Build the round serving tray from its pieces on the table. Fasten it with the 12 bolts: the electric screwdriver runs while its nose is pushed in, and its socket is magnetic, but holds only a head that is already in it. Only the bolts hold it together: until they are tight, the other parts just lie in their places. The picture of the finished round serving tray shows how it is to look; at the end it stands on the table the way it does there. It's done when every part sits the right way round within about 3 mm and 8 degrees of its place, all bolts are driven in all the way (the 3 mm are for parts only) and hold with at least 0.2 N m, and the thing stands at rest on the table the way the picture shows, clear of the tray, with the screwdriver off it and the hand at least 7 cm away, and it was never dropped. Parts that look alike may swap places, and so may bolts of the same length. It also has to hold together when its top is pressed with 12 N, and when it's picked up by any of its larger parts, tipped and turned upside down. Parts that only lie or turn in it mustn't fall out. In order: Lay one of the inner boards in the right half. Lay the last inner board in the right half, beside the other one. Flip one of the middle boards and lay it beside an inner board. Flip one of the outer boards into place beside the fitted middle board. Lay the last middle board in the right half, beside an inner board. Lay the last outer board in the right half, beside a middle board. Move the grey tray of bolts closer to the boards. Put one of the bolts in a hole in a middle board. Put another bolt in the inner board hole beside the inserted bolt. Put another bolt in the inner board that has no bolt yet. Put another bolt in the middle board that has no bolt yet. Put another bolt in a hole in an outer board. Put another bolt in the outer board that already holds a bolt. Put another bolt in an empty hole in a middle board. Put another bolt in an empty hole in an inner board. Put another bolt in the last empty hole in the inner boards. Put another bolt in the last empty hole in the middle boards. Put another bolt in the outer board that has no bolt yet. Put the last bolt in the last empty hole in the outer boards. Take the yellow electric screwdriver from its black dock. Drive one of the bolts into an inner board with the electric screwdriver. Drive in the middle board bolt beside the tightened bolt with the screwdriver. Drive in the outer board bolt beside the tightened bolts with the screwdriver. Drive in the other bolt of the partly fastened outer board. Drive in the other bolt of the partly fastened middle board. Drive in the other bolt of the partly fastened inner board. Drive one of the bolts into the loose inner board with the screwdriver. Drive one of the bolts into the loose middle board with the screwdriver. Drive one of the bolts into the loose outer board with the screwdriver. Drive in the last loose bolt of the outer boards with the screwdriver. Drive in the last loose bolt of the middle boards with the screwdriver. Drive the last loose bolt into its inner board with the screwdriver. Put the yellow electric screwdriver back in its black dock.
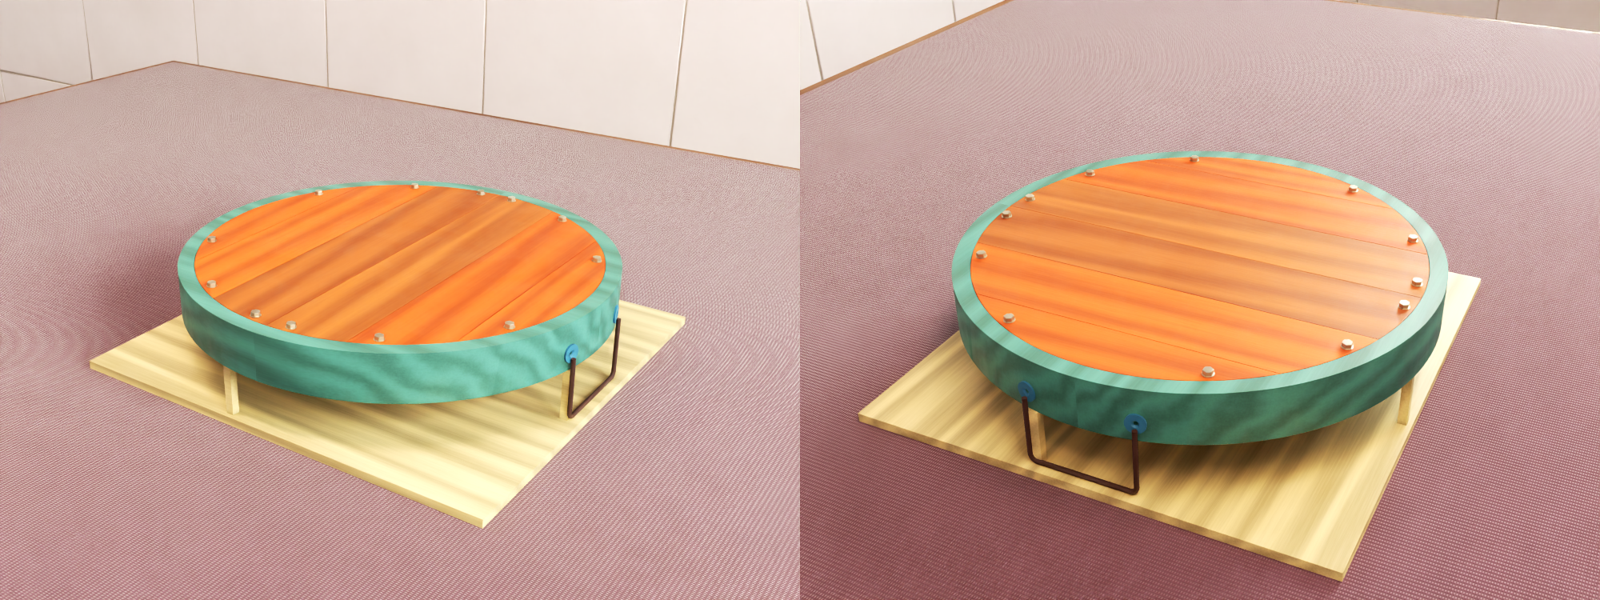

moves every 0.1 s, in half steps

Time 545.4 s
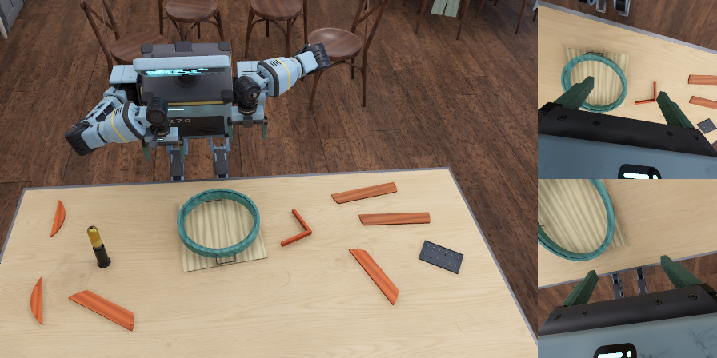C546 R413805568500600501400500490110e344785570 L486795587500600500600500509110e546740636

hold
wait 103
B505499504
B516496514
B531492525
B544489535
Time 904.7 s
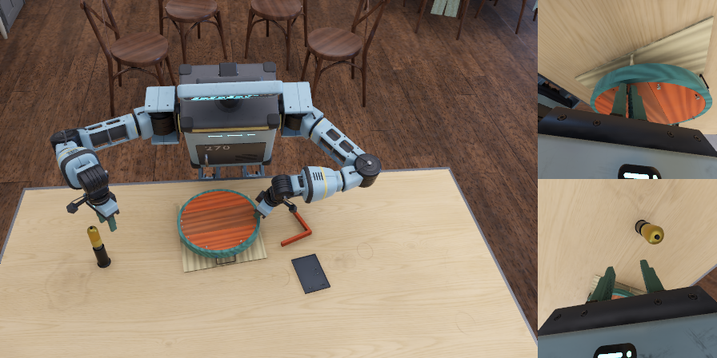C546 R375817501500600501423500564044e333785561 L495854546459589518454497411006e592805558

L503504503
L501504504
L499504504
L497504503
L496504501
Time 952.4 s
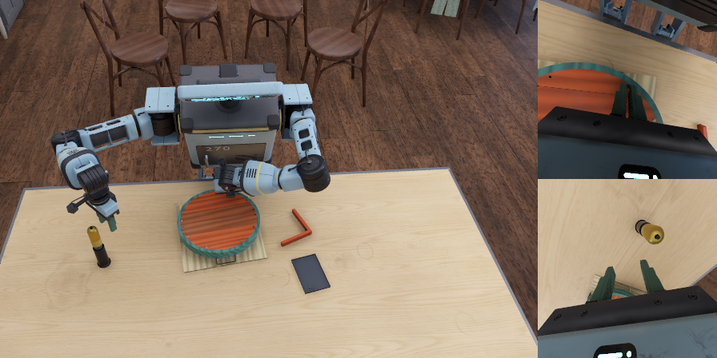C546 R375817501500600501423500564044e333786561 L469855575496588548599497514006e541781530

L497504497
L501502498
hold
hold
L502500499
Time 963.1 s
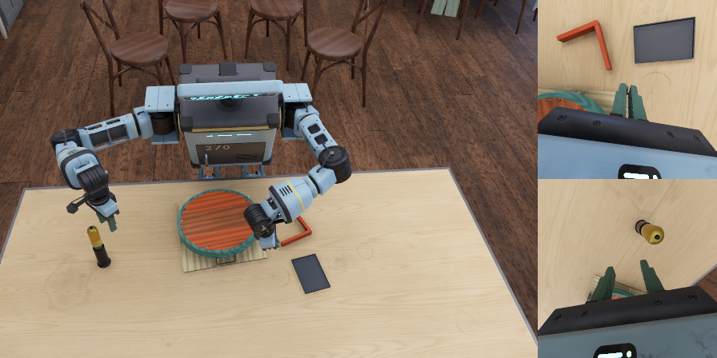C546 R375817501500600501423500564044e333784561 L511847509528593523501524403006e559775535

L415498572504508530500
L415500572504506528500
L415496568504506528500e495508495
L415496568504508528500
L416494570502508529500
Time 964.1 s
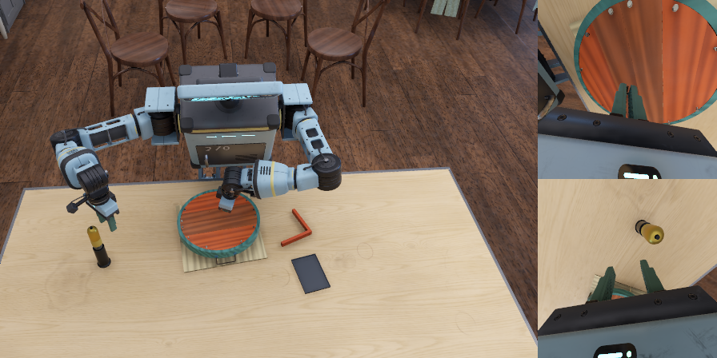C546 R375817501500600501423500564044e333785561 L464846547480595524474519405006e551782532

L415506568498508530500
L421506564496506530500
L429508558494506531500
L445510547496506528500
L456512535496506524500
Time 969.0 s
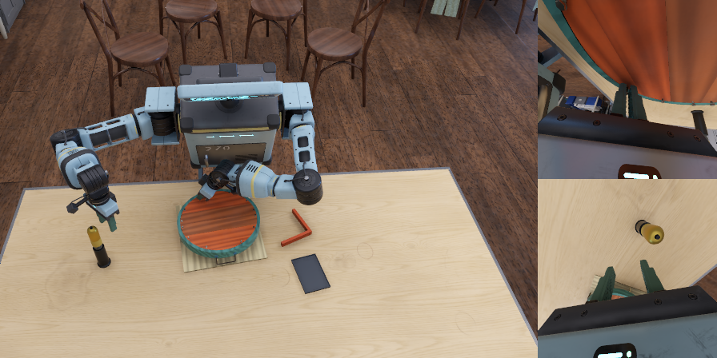C546 R375817501500600501423500564044e333785561 L439855568451584522463503407006e538798531

hold
hold
hold
hold
hold
L498502501
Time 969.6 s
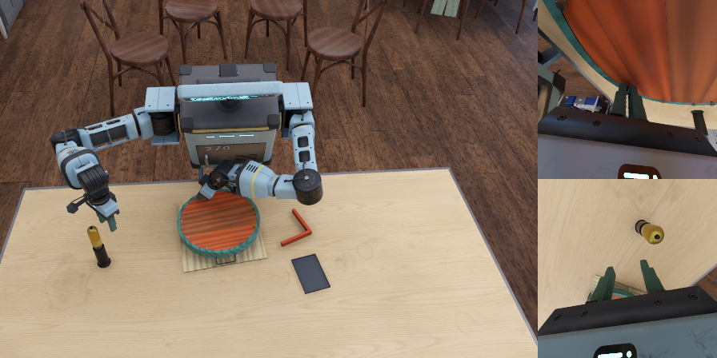C546 R375817501500600501423500564044e333785561 L439855568451584522463503407006e538798531

L496500501
hold
L498502499
hold
L501502498
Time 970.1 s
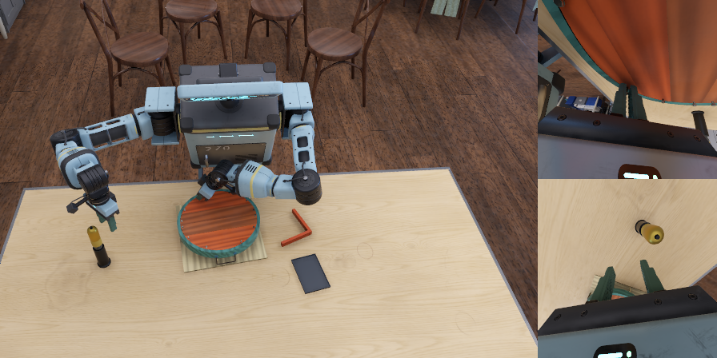C546 R375817501500600501423500564044e333785561 L439855568451584522463503407006e538798531

L503502497
L506502498
L504502501
L503500503
L501500504
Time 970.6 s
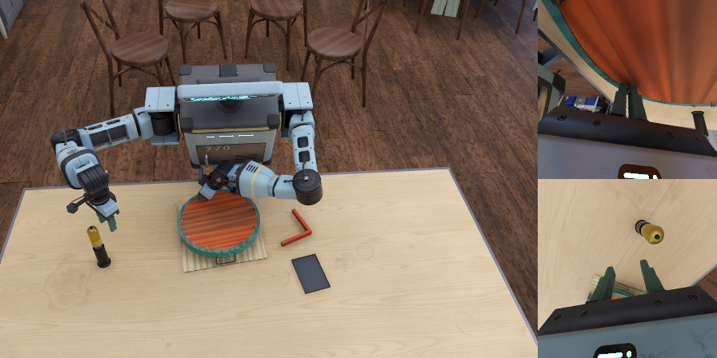C546 R375817501500600501423500564044e333785561 L439855569451584522463503407006e538799531

L499500504
L496500501
hold
L497500497
L499500496
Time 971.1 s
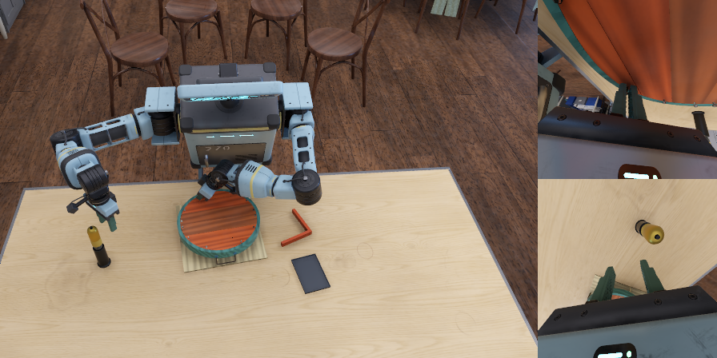C546 R375817501500600501423500564044e333785561 L439855569451584522463503407006e537799531

L501500498
L504500499
L502500501
L501500502
hold
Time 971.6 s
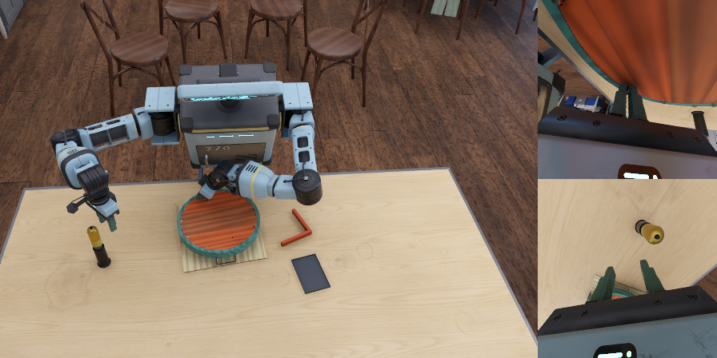C546 R375817501500600501423500564044e333785561 L439855569451584522463503407006e538799531

hold
hold
hold
hold
hold
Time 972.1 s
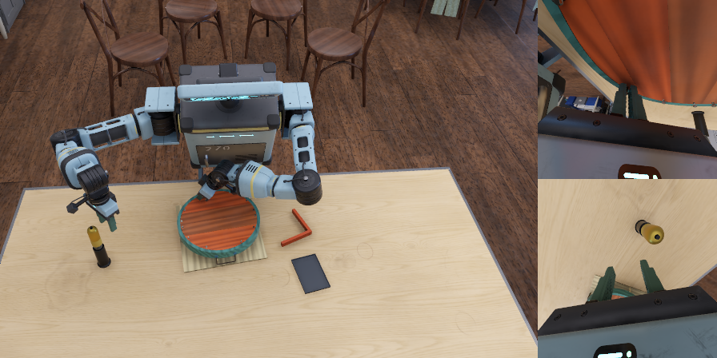C546 R375817501500600501423500564044e333785561 L439855569451584522463503407006e538799531

hold
hold
hold
hold
hold
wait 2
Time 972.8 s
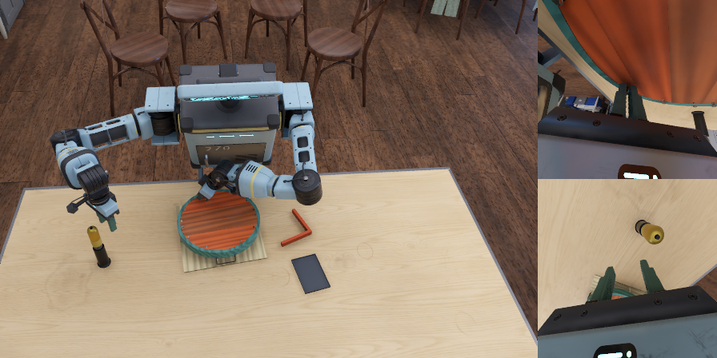C546 R375817501500600501423500564044e333785561 L439855569451584522463503407006e538799531

L498502501
L498504501
hold
hold
hold
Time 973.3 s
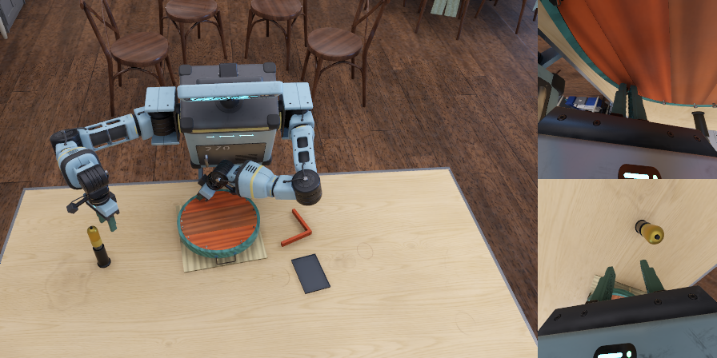C546 R375817501500600501423500564044e333785561 L439856569451584522463503407006e538799531

hold
hold
hold
hold
hold
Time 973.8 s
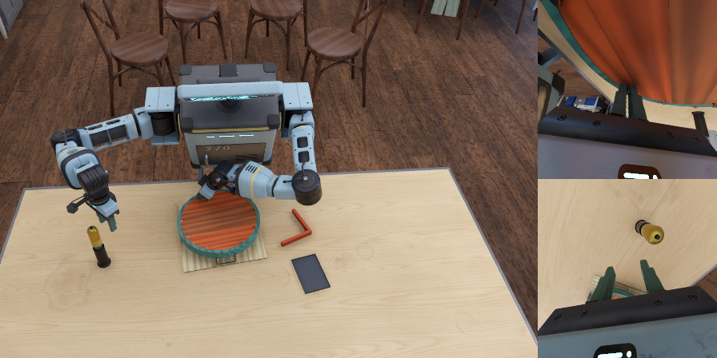C546 R375817501500600501423500564044e333785561 L439856569451584522463503407006e538799531

hold
hold
hold
hold
hold
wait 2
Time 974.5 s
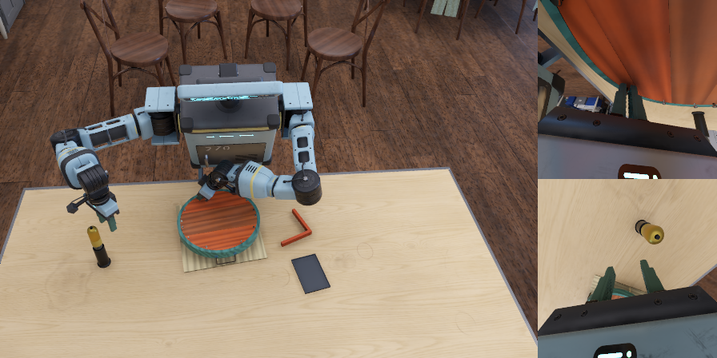C546 R375817501500600501423500564044e333785561 L439856569451584522463503407006e538799531

hold
hold
hold
hold
hold
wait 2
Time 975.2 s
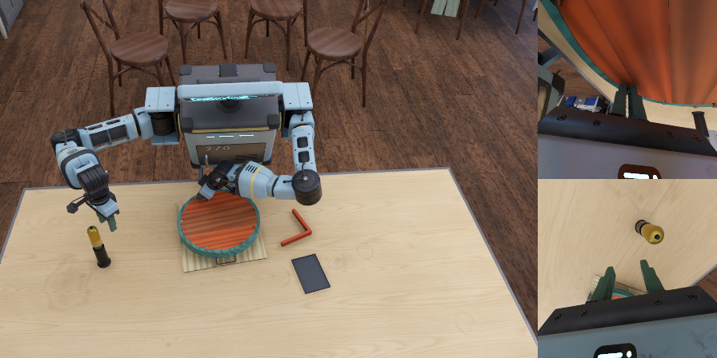C546 R375817501500600501423500564044e333785561 L439856569451584522463503407006e538799531

hold
hold
hold
hold
hold
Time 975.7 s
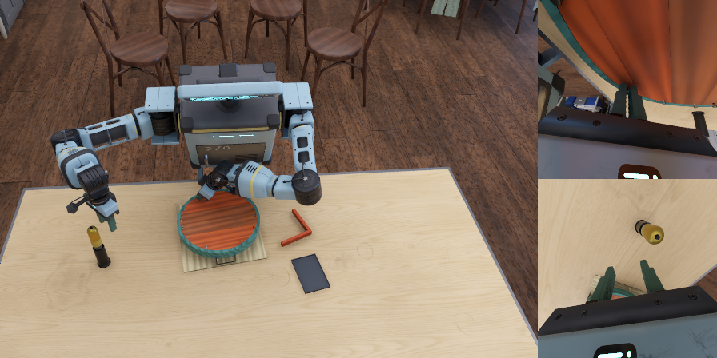C546 R375817501500600501423500564044e333785561 L439856569451584522463503407006e538799531

hold
hold
hold
hold
hold
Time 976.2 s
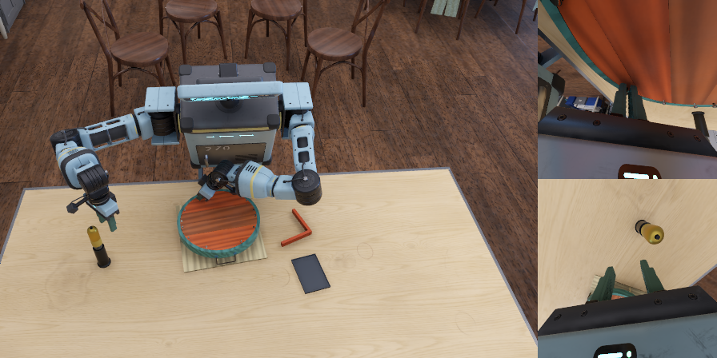C546 R375817501500600501423500564044e333785561 L439856569451584522463503407006e538799531

hold
hold
hold
hold
hold
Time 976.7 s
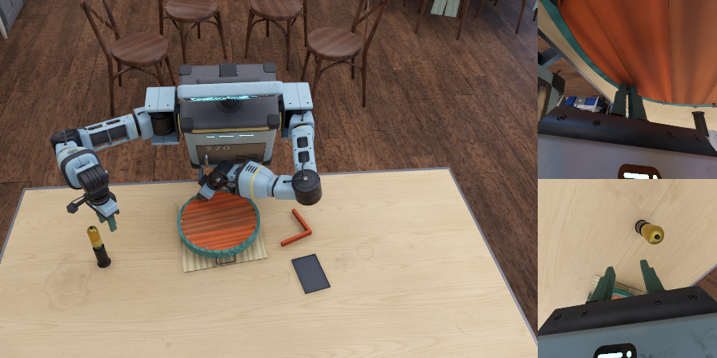C546 R375817501500600501423500564044e333785561 L439856569451584522463503407006e538799531

hold
hold
hold
hold
hold
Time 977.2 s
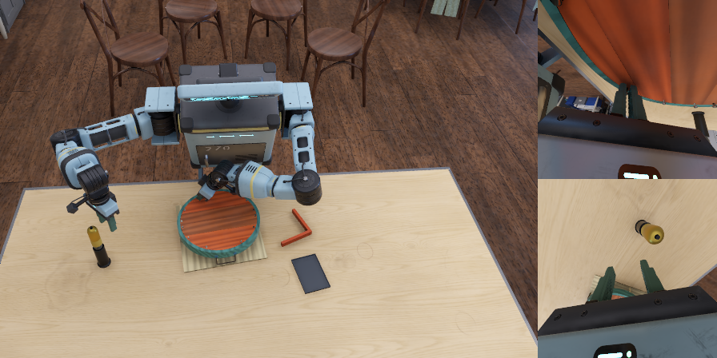C546 R375817501500600501423500564044e333785561 L439856569451584522463503407006e538799531

hold
hold
hold
hold
hold
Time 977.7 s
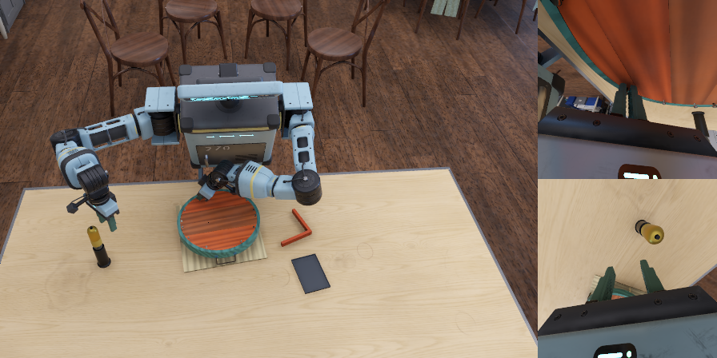C546 R375817501500600501423500564044e333785561 L439856569451584522463503407006e538799531

hold
hold
hold
hold
hold
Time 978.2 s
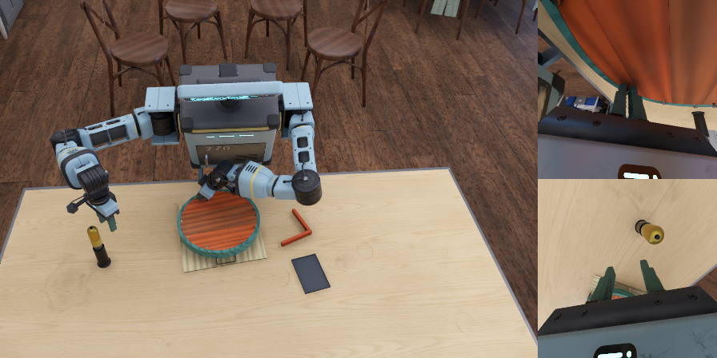C546 R375817501500600501423500564044e333785561 L439856569451584522463503407006e538799531

hold
hold
hold
hold
hold
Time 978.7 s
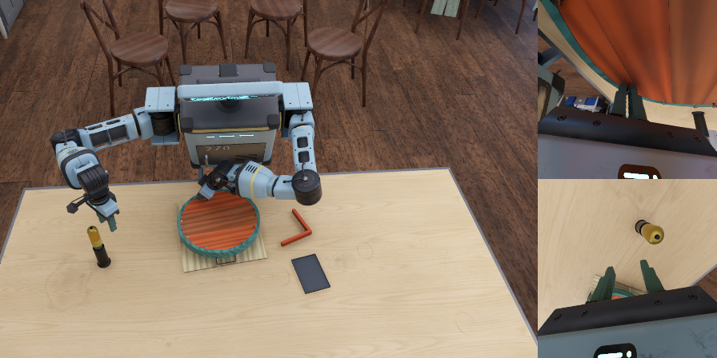C546 R375817501500600501423500564044e333785561 L439856569451584522463503407006e538799531

hold
hold
L500500500500500500514
L500500500500500500507
hold
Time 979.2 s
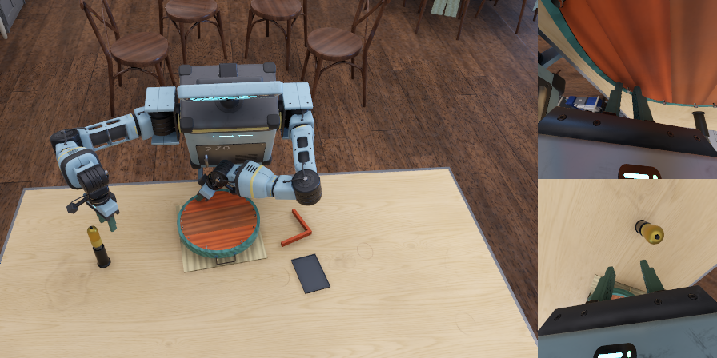C546 R375817501500600501423500564044e333785561 L439856569451584522463503407016e538799531

hold
hold
hold
hold
hold
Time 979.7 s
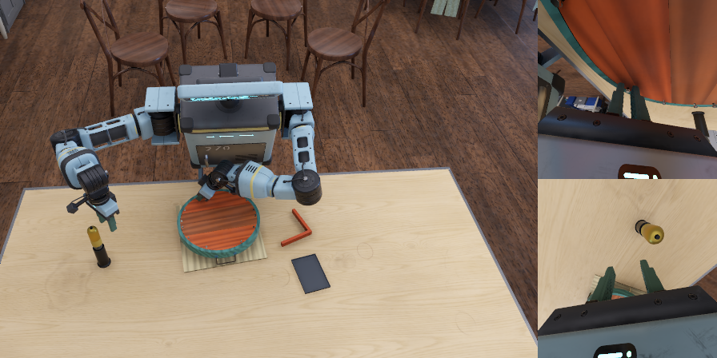C546 R375817501500600501423500564044e333785561 L439856569451584522463503407013e538799531

hold
hold
hold
hold
hold
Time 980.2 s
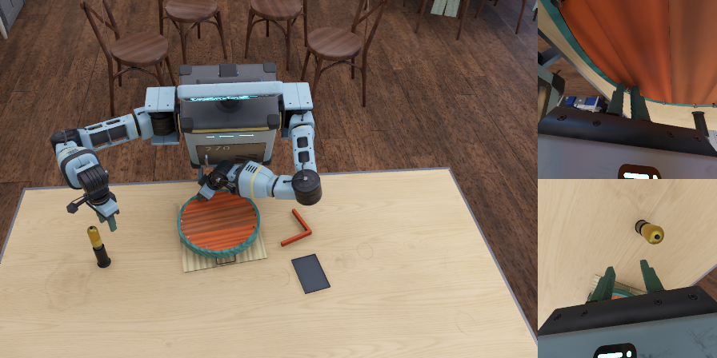C546 R375817501500600501423500564044e333785561 L439856569451584522463503407013e538799531

hold
L504480499
L507454496
L526440488498502499500e527450499
L550440479495504495500
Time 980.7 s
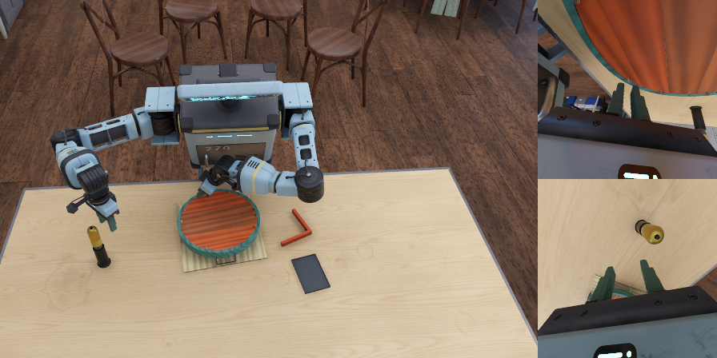C546 R375817501500600501423500564044e333785561 L442847568451585522462502407013e541793530

L570448468494504493500
L583458462495506491500
L588466460493506491500
L588470460493506491500
L591472461493506491500e585470536
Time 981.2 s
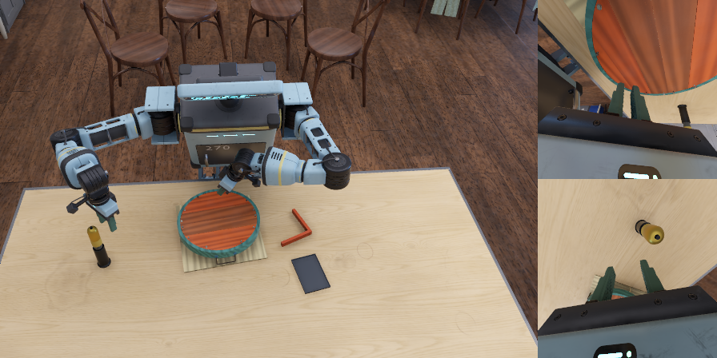C546 R375817501500600501423500564044e333784561 L464836558459589519458499409013e563782536

L591474463495504491500
L593476463496504493500
L595478460496504493500
L593480461493504491500
L591480461493506491500e563486555
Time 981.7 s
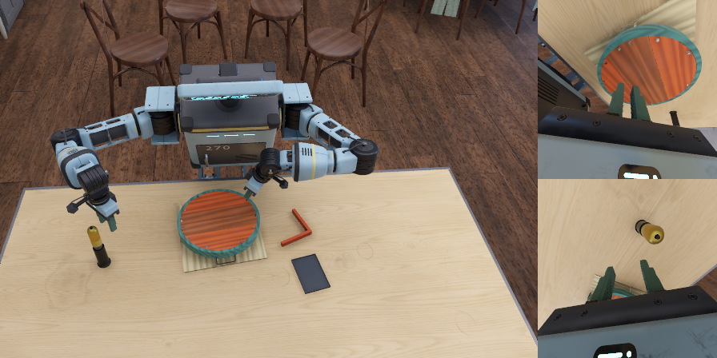C546 R375817501500600501423500564044e333784561 L490829547465592515454498411013e585778549

L591482461495506491500
L593484461495504491500
L592484459495504491500
L590480460495504491500
L590482460495504491500e532492547
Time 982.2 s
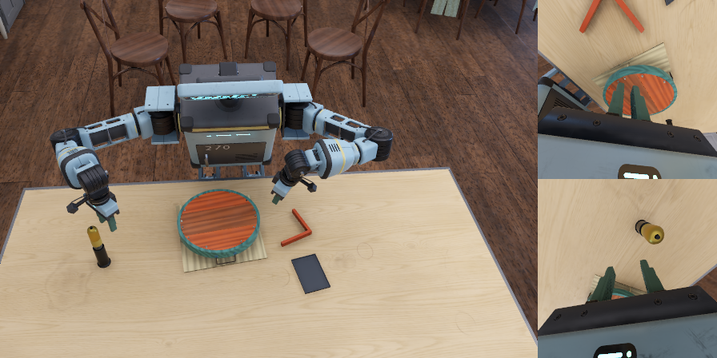C546 R375817501500600501423500564044e333784561 L515823537473595513450497413013e599777564

Re501506498 L590484458493506491500
L594486457493506491500e524496539
Re501512496 L595488462495506491500
L593478461493506490500e518490532
L591486468494506487500
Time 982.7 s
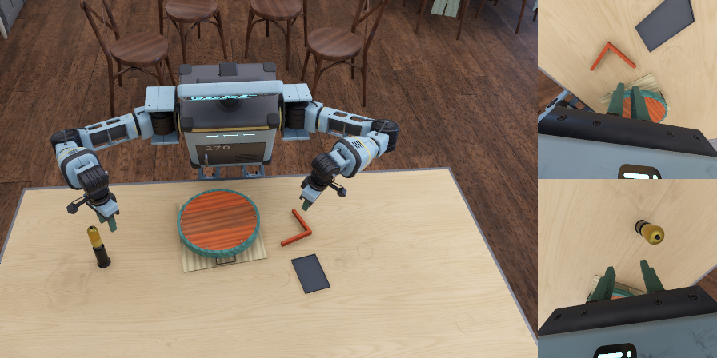C546 R375817501500600501423499564044e333785561 L541819526481598509445497417013e605777575

L584480466492506488500
L576490468494506487500
L565490471494508485500
L554490476491510484500
L535492484492508486500
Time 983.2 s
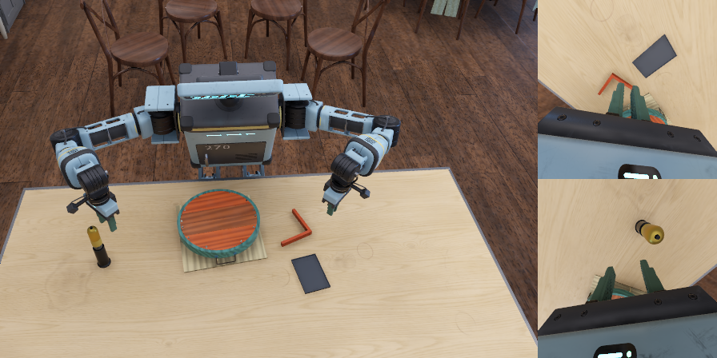C546 R375817501500600501423500564044e333784561 L560815518493600503438498421013e607776578

L516496491494506487500
L505498496
L502500499499502496500
hold
hold
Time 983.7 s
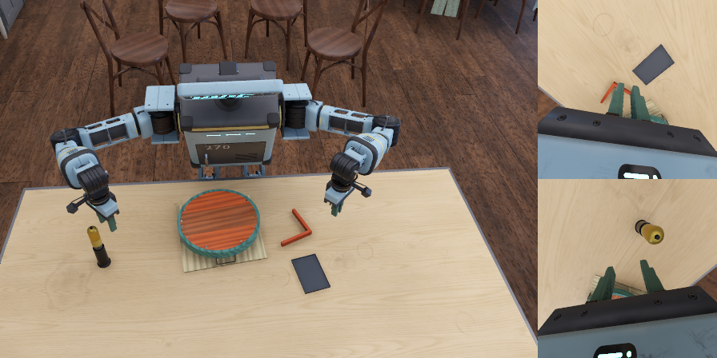C546 R375817501500600501423500564044e333784561 L563815517500600500436500423013e607775578

hold
B495500500
B483500500
B468500500
B455500500
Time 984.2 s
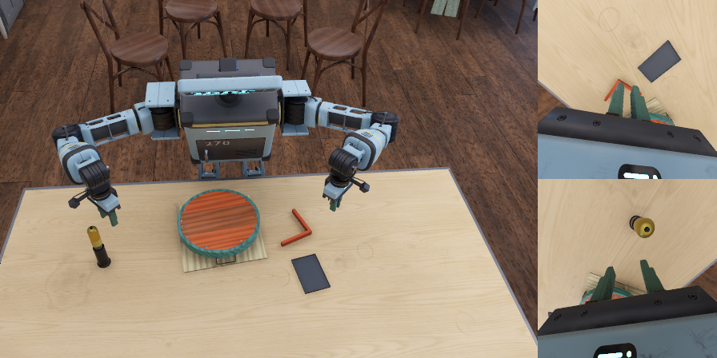C546 R374817509500600501423499564044e332784568 L562815526500600501436501423013e606775585

B447500501
B443499501
B443499500
B447500500
B455500501
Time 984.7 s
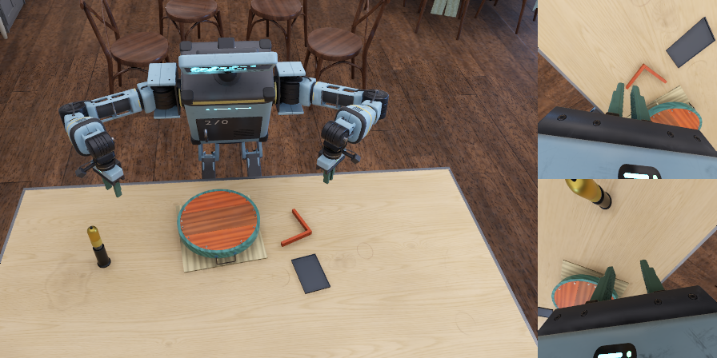C546 R371817541500600501423500564044e329784598 L559815557500600500436500423013e603775615

B467500501
B482500500
hold
hold
hold
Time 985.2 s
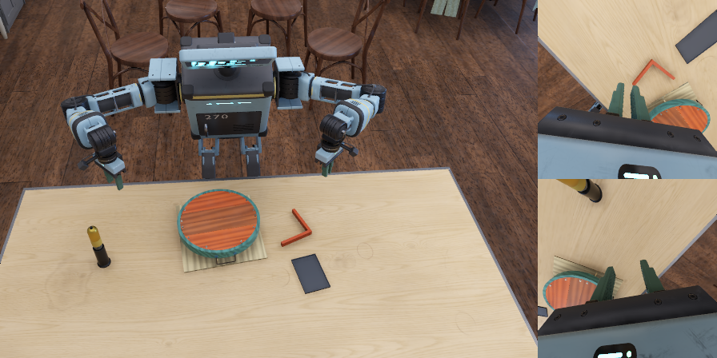C546 R371817546500600501423500563044e329784607 L558815563500600501436500423013e602775625

hold
hold
hold
hold
hold
